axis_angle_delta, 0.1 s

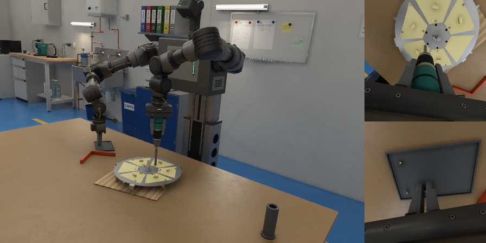R 413 -317 775, 0 0 -100, 42 91 0, 6. L 442 132 962, 1 0 -100, 71 -71 1, 36. Base. Camera 1362 953 1353, -77 -58 -26, -61 79 7

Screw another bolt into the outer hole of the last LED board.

right position: 0.0 0.0 -0.1; rotation: -0.78 0.60 -0.15 0.2; gripper: 0.0
left position: 0.1 0.0 -0.5; rotation: 0.06 -1.00 -0.05 0.1; gripper: 0.0
base: 0.0 0.0 0.0
